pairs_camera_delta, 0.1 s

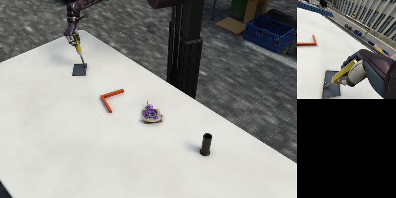R -411 -312 1850, 24 84 48, -42 54 -73, 21, tips 13 13 104, 20 45 105, 5 47 105, -8 36 47, -18 35 42. Base. Camera 1164, 1 -75 -66

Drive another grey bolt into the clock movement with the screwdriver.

position x=-16 y=-3 z=+9 rotation rx=-0.8 ry=+10.0 rz=+0.9 grip=-15 thumb thumb_x=+0 thumb_y=+13 thumb_z=-2 index index_x=-1 index_y=-2 index_z=-1 middle middle_x=+0 middle_y=-10 middle_z=-5 ring ring_x=+0 ring_y=+0 ring_z=+0 little little_x=+0 little_y=-1 little_z=+1 | base forward=+0 left=+0 turn_left=+0.0
